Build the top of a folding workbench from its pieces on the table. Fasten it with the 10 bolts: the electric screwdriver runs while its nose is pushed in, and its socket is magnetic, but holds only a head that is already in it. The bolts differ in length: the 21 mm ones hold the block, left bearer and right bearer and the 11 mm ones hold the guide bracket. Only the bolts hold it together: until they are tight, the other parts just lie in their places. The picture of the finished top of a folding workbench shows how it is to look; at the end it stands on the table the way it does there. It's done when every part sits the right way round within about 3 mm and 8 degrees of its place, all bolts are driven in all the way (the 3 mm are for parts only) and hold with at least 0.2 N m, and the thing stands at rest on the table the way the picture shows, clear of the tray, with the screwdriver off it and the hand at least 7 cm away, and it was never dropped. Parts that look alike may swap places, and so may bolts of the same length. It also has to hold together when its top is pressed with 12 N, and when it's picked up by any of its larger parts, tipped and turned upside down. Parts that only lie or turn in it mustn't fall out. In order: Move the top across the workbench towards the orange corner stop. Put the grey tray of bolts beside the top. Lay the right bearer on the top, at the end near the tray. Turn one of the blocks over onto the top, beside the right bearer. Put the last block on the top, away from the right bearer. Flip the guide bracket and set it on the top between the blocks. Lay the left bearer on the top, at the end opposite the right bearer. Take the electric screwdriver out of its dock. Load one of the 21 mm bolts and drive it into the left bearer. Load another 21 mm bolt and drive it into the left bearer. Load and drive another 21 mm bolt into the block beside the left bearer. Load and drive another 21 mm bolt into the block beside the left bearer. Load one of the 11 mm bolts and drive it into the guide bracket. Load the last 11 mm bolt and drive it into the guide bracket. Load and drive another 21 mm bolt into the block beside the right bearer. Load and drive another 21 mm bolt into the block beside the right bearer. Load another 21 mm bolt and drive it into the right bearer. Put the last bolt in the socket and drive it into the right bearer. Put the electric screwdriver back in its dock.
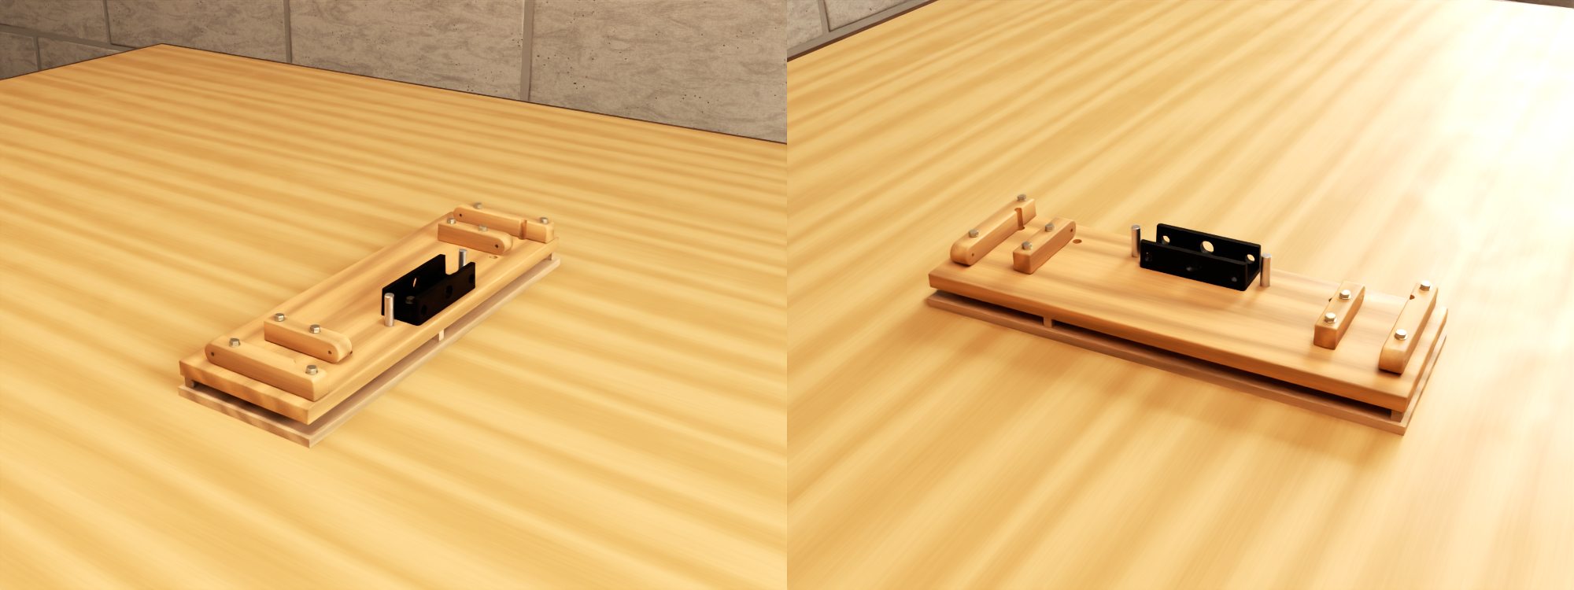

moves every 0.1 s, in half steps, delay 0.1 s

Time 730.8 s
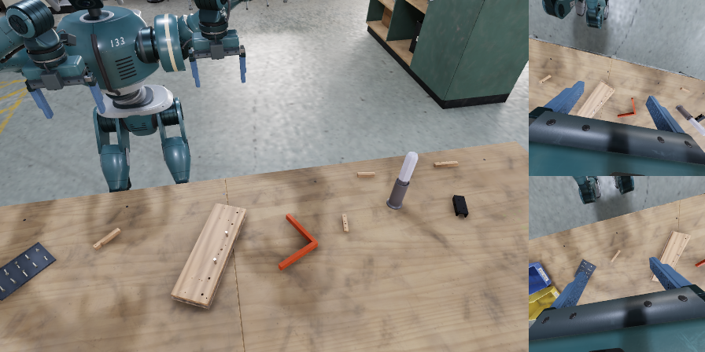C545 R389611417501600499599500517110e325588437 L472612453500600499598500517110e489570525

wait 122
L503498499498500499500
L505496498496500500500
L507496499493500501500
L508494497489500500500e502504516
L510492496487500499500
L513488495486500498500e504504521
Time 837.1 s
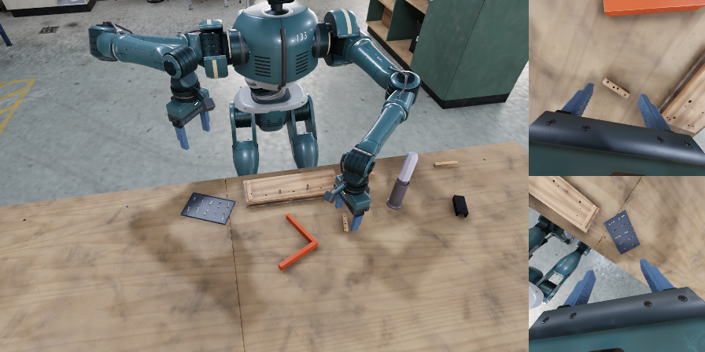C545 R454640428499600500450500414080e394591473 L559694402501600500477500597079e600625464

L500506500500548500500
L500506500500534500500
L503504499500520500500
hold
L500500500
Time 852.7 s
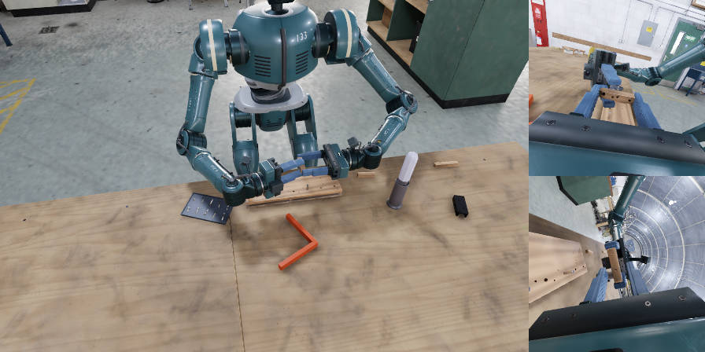C545 R528667429589500546500400500034e439675466 L526667431401500483483500599058e620664503

R500500500499500502465
hold
hold
hold
hold
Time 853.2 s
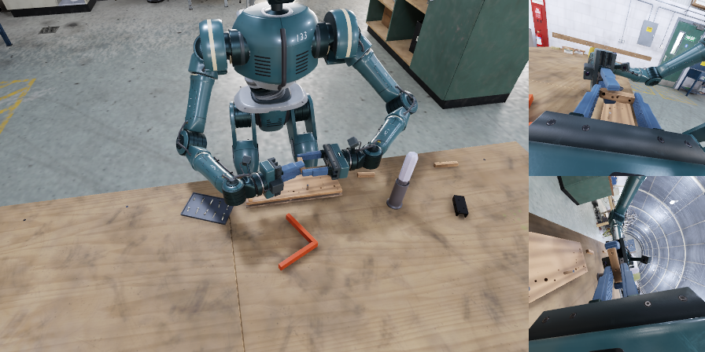C545 R528667429589501546501400501013e439674466 L526667431401500483483500599058e620664503

hold
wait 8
L500500500500500500515
hold
hold
hold
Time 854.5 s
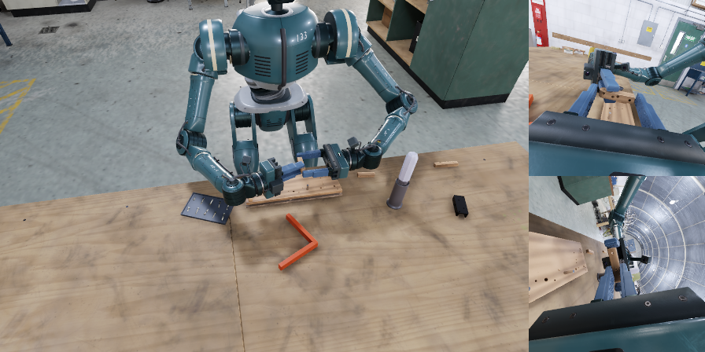C545 R528667429589501546501400501012e439674466 L526667431401500483483500599073e620664503

hold
L508498501
L519498506
L532500507
L541500506
L541500506
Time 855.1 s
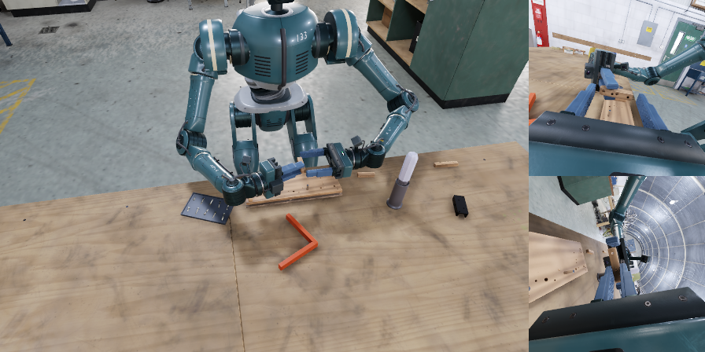C545 R528667429589501546501400501012e439674466 L530666432401500483483500599073e623663506

L539500506
L524502504
hold
L500500500
hold
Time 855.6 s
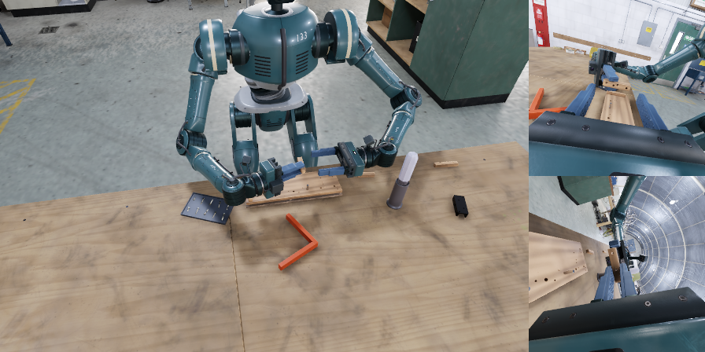C545 R528667429589501546501400501012e439674466 L537667433401500483483500599073e625662509

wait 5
R497500501501500503500 L502498501502500496504
R493504501501500509500 L509494504504500491500
R487510501496500520500 L522490509509498484500
R478516501494498534500 L538484514518496473500
R469518502493496547500 L551478517525496461500
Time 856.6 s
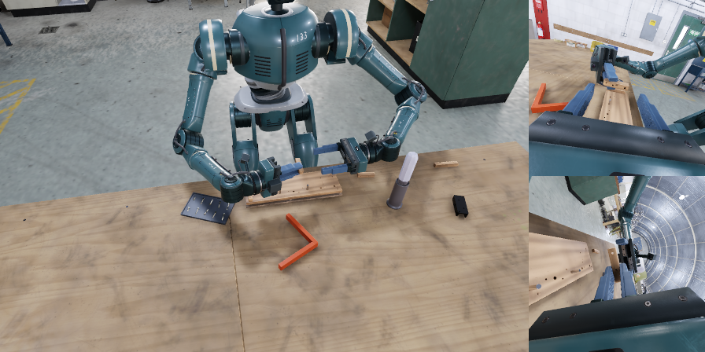C545 R526669430588514546515401502012e435672464 L541665435402513483482495598077e631654510

R460524503492494560500 L565472521531494452500
R454528502489496567500 L573470527535492448500
R449530502488496571500 L577468528536488446500
R447528502488498571500 L579466529535486443504
R446524499488500571500 L581466530533484442500
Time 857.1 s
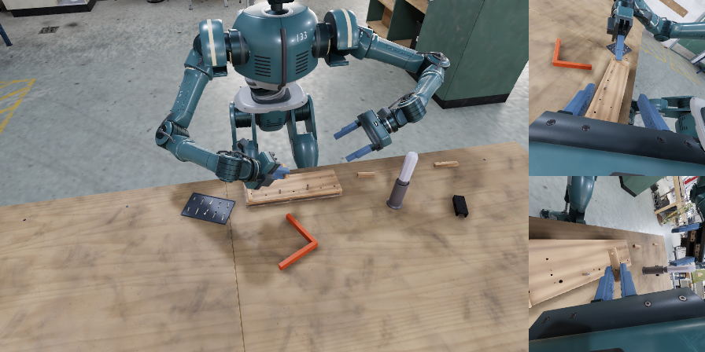C545 R514676430562564545567427512012e427658456 L560657441422560486466478592081e641630514

R444522498488500571500 L583464530530482443500
R446520499486500570500 L581462530527478442500
R448520500485502567500e508438466 L581460530525478441500
R452522501485502561500e505432467 L583460529523476440500
R457528499488502549500e506440474 L582462528521476444500
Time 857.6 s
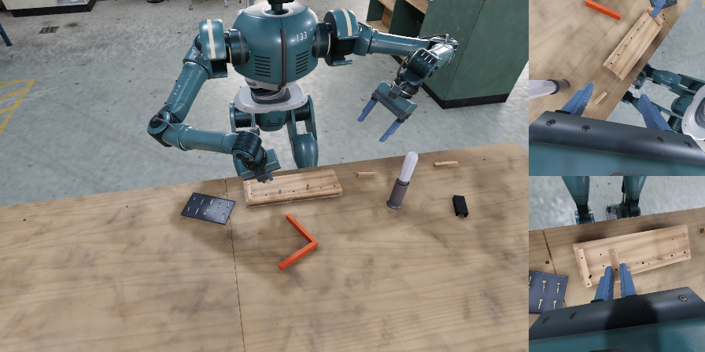C545 R500682430513593533597481516012e428642447 L582647449465594492438483576081e642618512

R470532498492500534500e509464484 L574464525517478449500
R482534497495500522500 L559468519514482456500
R492530499 L543478512509486469500e495474487
R498524499 L526486506506492481500
L513494505
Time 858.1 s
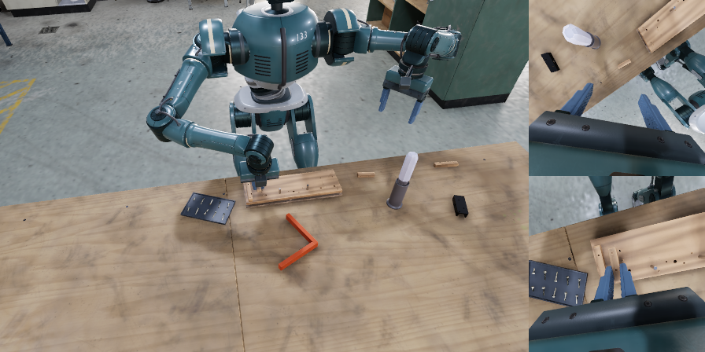C545 R495690430495595530599500516012e430638445 L596639453499600499423500564081e641611509

L502498501502500496500
R502500501 L500500500
hold
R500500500
hold
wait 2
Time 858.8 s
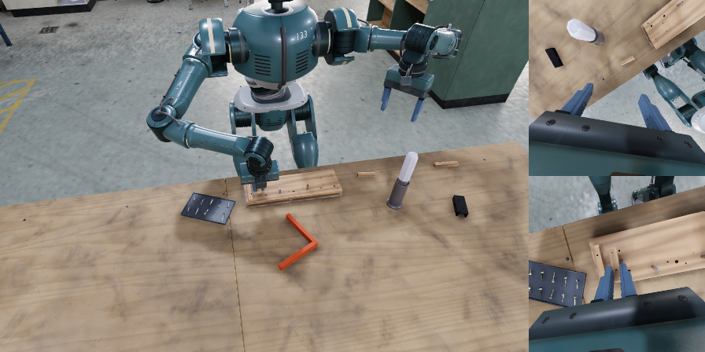C545 R495690430496595530599499516012e430639445 L597639453501600500423501564081e641611508

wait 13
R506504502
R512508503
R513512505
R511516505
R507516503
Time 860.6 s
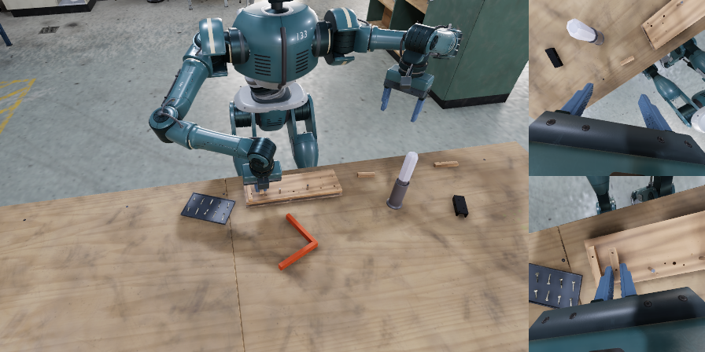C545 R497693431496595530599499517012e432640445 L597639453501600500423501564081e641611508

R502514501
R500510500
R500508500
hold
hold
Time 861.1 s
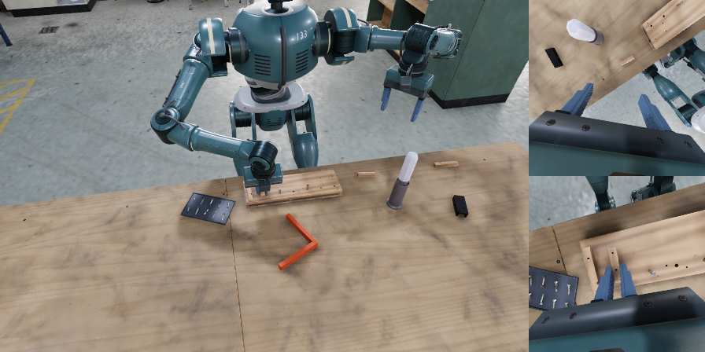C545 R498695431496595530599499517012e432641445 L597639453501600500423501564081e641611508

hold
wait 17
R500502500500500500515
R500502500500500500514
R502500501
R502492501
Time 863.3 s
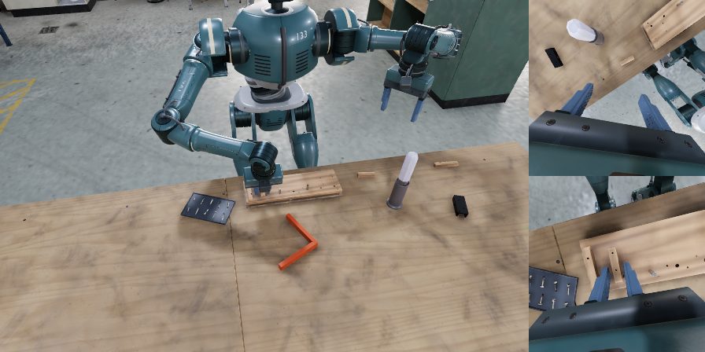C545 R498695431495595530599499517026e432641445 L597639453501600500423501564081e641611508

R500484500
R500474500
R500468500
R498468499
R497470501e494480493
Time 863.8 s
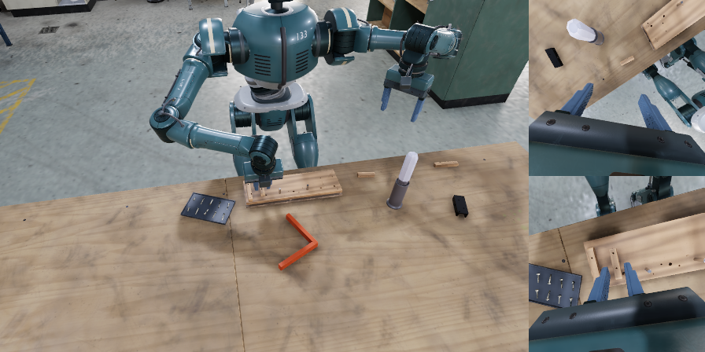C545 R498689431496595530599499517026e432638444 L597639453501600500423501564081e641611508

R498480499 Le499498502
R500492500
hold
hold
hold
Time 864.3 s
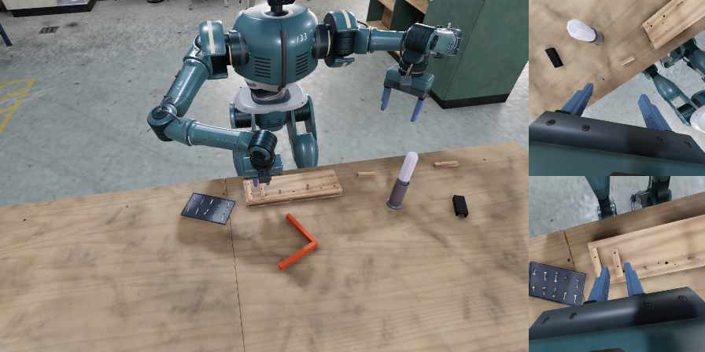C545 R498686431496595530599499517026e431637444 L597639453501600500423501564081e641611509

hold
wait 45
R500494500 L498506499
R498484499e497484497 L496516498
R496470498497506501507e492468494 L492532499
R490458498496516505500e484456496 L489550500
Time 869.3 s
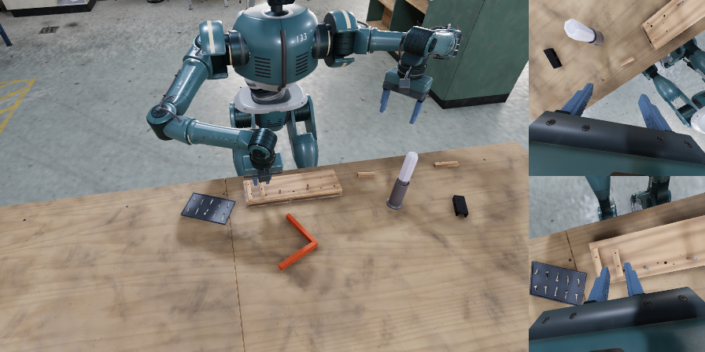C545 R497683431496596529599500515028e431634443 L596643453501600500423501564081e641612509

R481452499495528507511 L484568497500502500500
R473450497494540510500 L479580498
R465452496492552514506e466466509 L475586498
R458456497489560515500 L477586499
R455460498489564515506 L476586501
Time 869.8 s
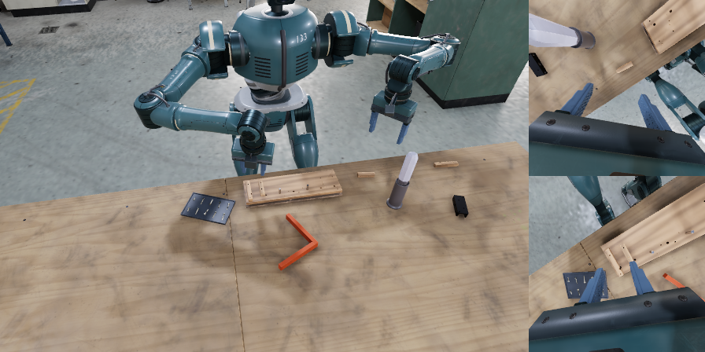C545 R490670430497597524597509476045e422624445 L591663453501600500424500565081e641618508

R454462500489564515500 L475586503
R457460499490566513506 L475582503
R457460499489566511500 L477574503499502502500
R457462499489566511505 L482558501
R456462501489566511500 L487540501
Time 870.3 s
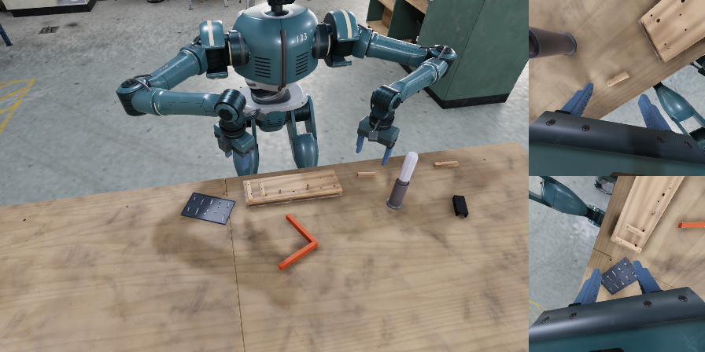C545 R478660430498599515564513425062e411618451 L585683453500600500425500566081e639626506

R457462499490566509506 L492522499500500500500
R457460499491566507500 L496508500
R457460499491566507506
R456460497491568505500e468476530 L500500500
R455460494491568505506
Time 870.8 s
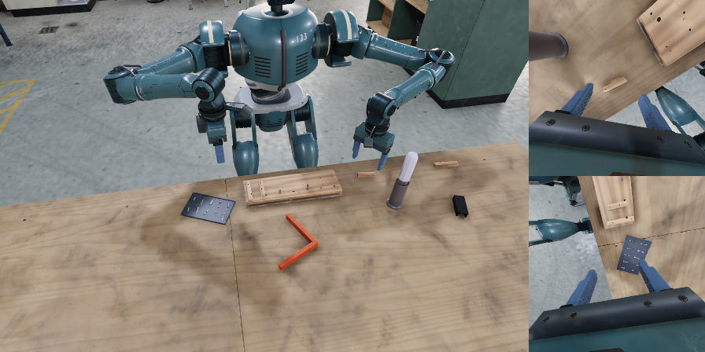C545 R466650429499600507508507401074e402613458 L583686453500600500425500566081e639627505

R456460497492566503500
R460464498492562503500
R464468498493556501500
R470476498493544501500
R478484500496530500500
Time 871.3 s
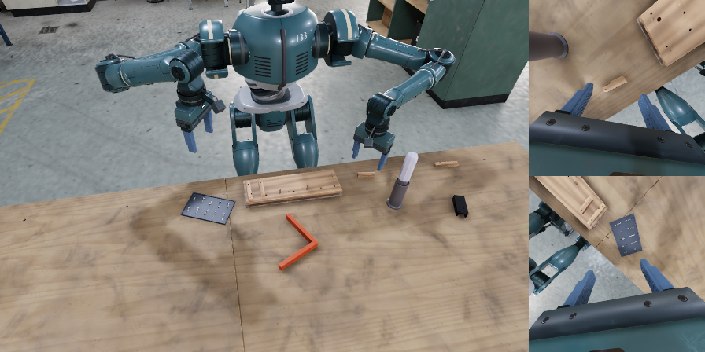C545 R456641428499600501457500410080e396610465 L583686453500600500425500566081e639627505

R489492500497518501500
R496496500
hold
R500500500
hold
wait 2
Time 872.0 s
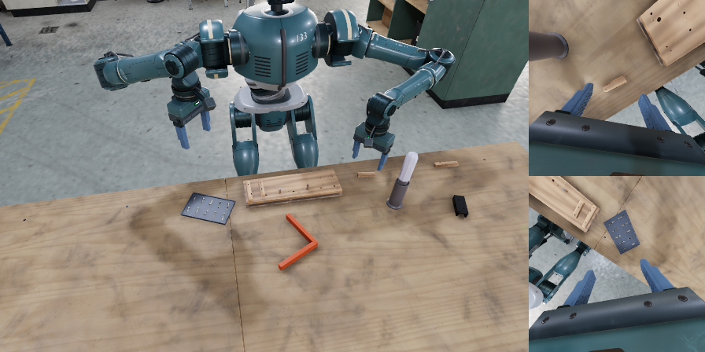C545 R455640428499600499450499414080e395610466 L583686453500600500425500566081e639627505

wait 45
L502502501500494500500
L502506501500484500503
L504514502500470500500
L504518502500458500500
L506524502500446500496
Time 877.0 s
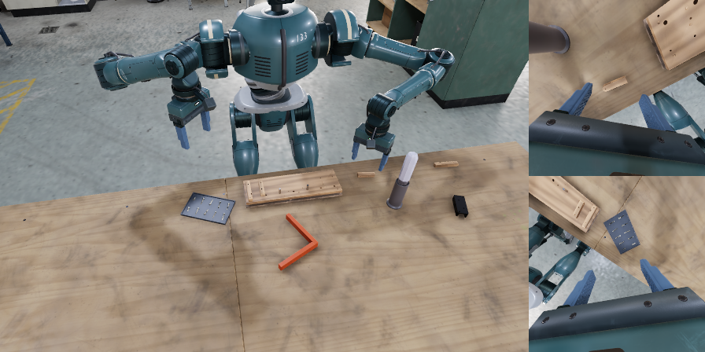C545 R455640428499600499450499414080e395610466 L584688453500600500415500553084e639628505

L508528501500440500500
L508526501500442500500e501504503
Re499498502 L504522502500448500500
L502514501500462500500
L502510501500476500500
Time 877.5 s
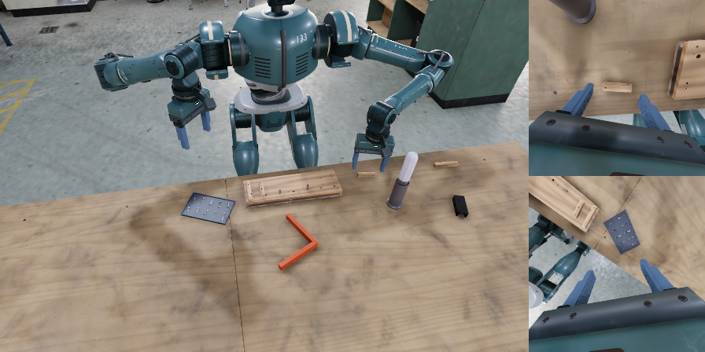C545 R455640428499600499450499414080e395610466 L586694454500600501400500506080e639630506

L500506500500488500500
L500502500
hold
hold
hold
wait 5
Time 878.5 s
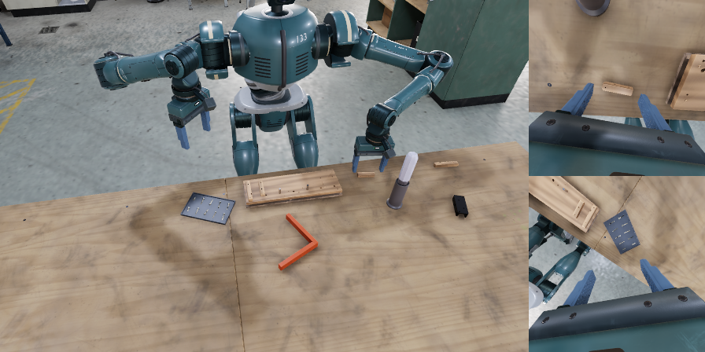C545 R455640428499600499450499414080e395610466 L586695454500600500400500499080e639630506

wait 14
L500502500
L500506500
L501512498
L501516498
L500520500
L500520500
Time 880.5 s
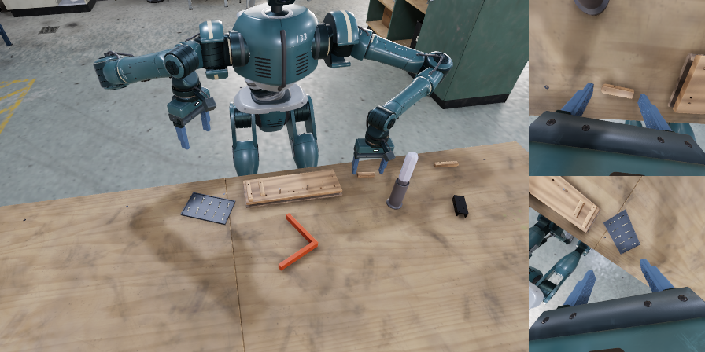C545 R455640428499600499450499414080e395610466 L586699453500600501400500499080e639631506

L501518498
L501512498
L500508500
hold
hold
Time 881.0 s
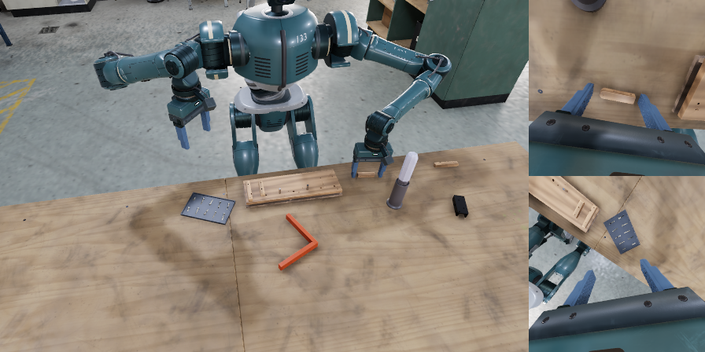C545 R455640428499600499450499414080e395610466 L586702453500600501400500499080e638632506

L500500500500498500460
L500500500500498500460
L500500500500500500460
L500500500500500500460
L500500500500500500460
L500500500500500500490
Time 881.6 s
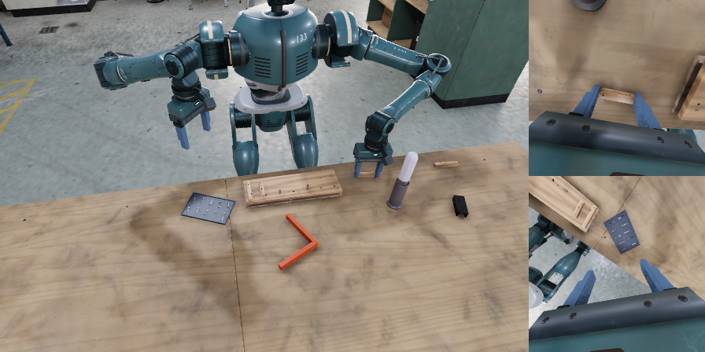C545 R455640428499600499450499414080e395610466 L586702453500600501400500498058e638632506

L500498500500500500490
L500492500500500500490
L500484500
L500478500
L500472500
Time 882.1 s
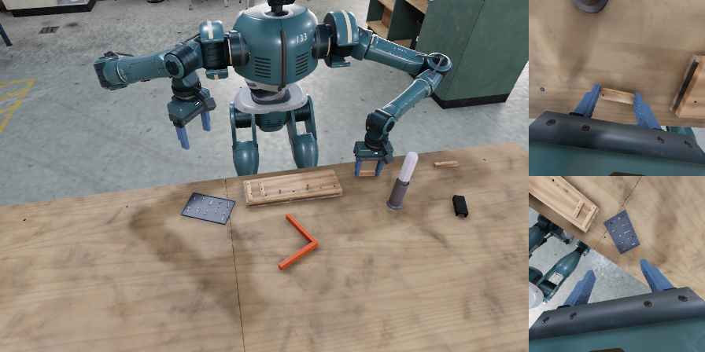C545 R455640428499600499450499414080e395610466 L586699453500600500400500498058e639631506

L500472500
L500476500
L500484500
hold
hold
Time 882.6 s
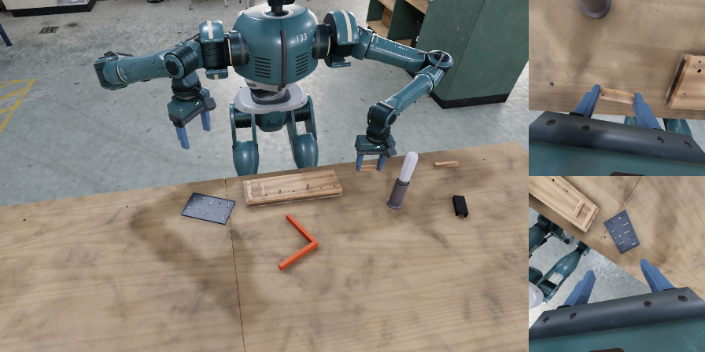C545 R455640428499600499450499414080e395610466 L586694453500600500400500498058e639630506

hold
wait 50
R503500499501502498492 L496500500500502500500
R511504500501506498500 L488496497498508504500
R525510502499512497485 L477490493496514509500
R548516505498524495500 L461484484494526515500
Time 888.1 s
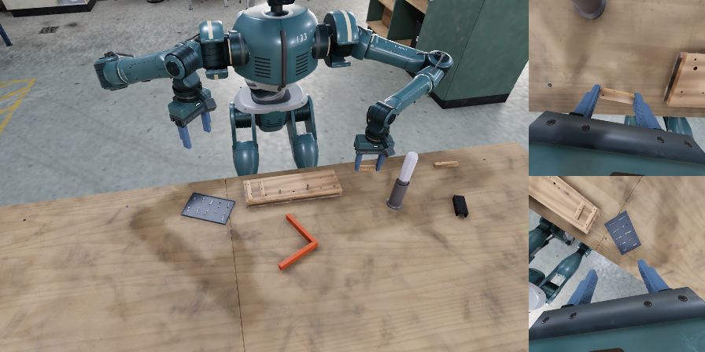C545 R457641428500600499446500416064e396610465 L583693453497600499400497503058e639630506

R569520505499534491491 L445480477491536520500
R587526504499542487500 L431474473488546528500
R598528504498546480492 L423470472485552531500
R604528505499548471500 L419466470482552532500
R605526503500548465493e521512481 L416466467479552530500
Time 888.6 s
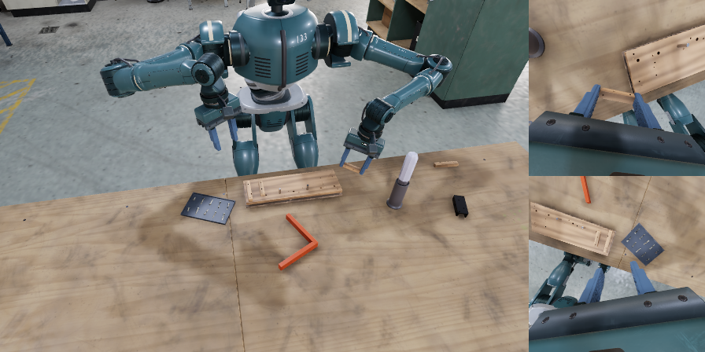C545 R480647430514599496419509441047e403612457 L565686446472596495413478544058e636631500

R605524503501548457500 L419466466474552530500e483506473
R607522504501546451495e508528490 L421466467472550530500
R604522505503542447500 L420462469468548530500
R598528504504538445500 L419466470466546529500
R588526502503530451500 L422462469462544528500
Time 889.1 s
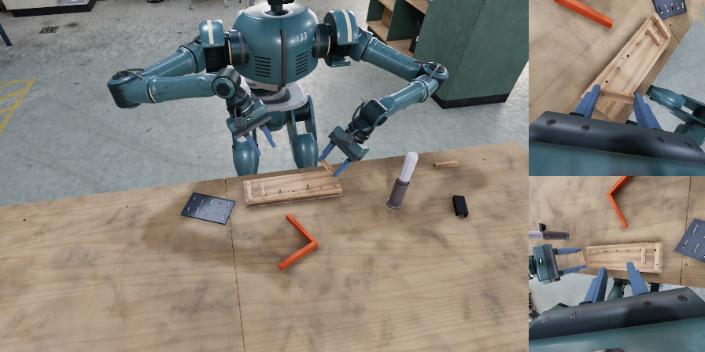C545 R507654431551585485415547476035e406619454 L544676437445583490450476583058e631635493

R576528504503522462500 L425462471461542527500
R559532505502514475500 L433466474463536526500
R543532505500506485500 L444472479467530521500
R528524505499502493500e515514491 L459480485477522514500
R516516503 L474488489485512509500
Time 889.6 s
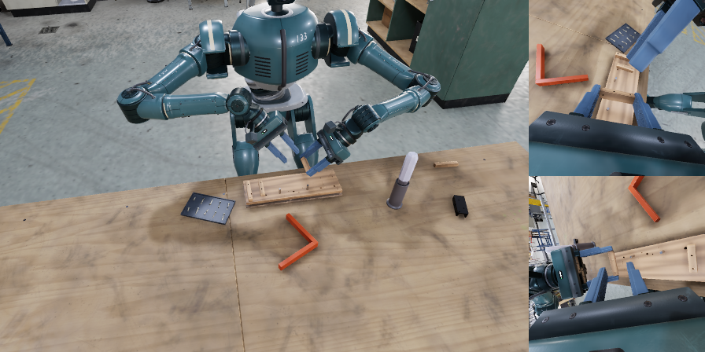C545 R522661432566573480425564486035e411628452 L528668431426567487481497598058e625641487

R506508502 L488494497491506505500
L496498500
L500500500500500500500
hold
hold
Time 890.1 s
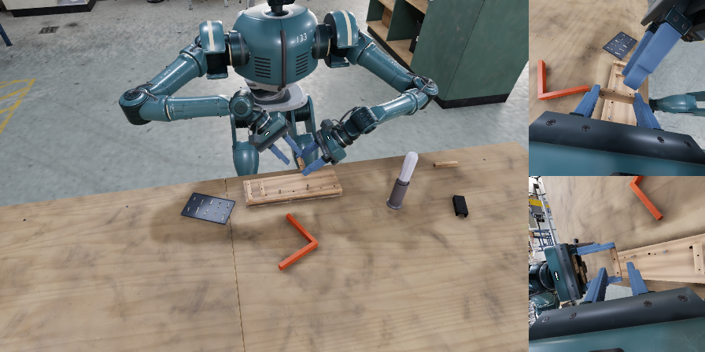C545 R522662432566573480425564486035e411628451 L526668431425565487483500599058e624642487

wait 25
R503502499
R507504499
R513510501
R518516503
R518520503500502500500
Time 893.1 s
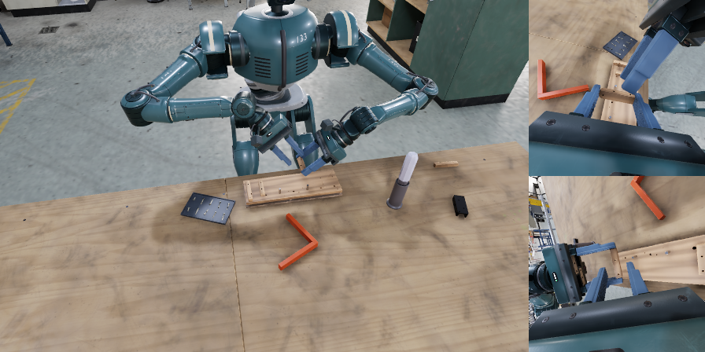C545 R525664432566573480425564486035e414629450 L526668431425565487483500599058e624642487

R517520501
R513516499
R509510499
R504506500
R502502501
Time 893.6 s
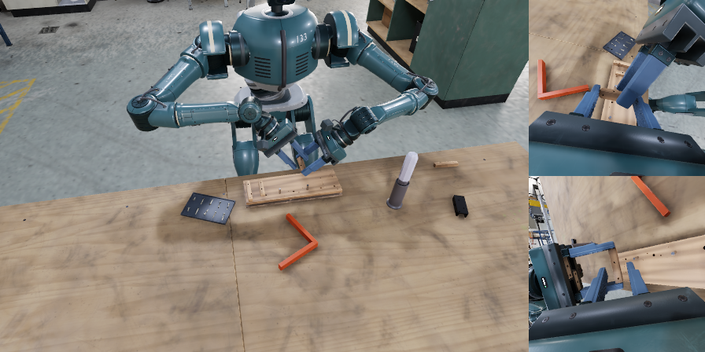C545 R528668432565573479424564487035e417632449 L526668431425565487483500599058e624642487

hold
R500500500500500500465
R500500500
hold
hold
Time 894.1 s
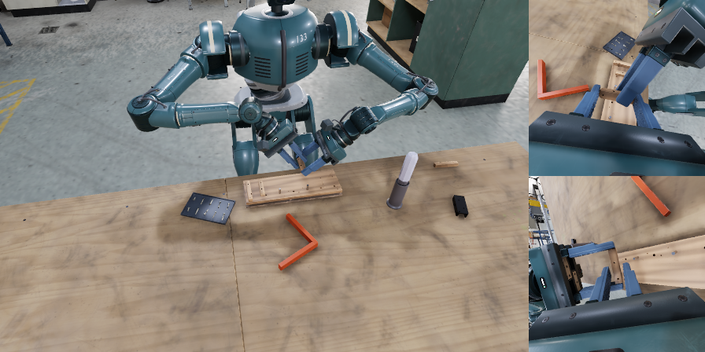C545 R528668433565573479424564487014e417632449 L526668431425565487483500599058e624642487

hold
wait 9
L500500500500500500516
hold
hold
hold
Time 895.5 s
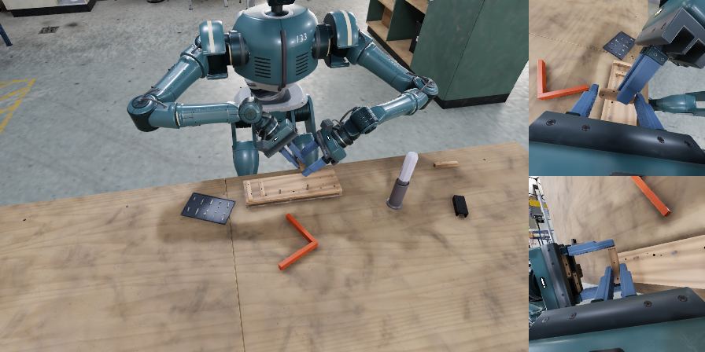C545 R528668433565573479424564487012e417632449 L526668431425565487483500599072e624642487

L502498501
L510492502
L520484504
L530476506
L534472506
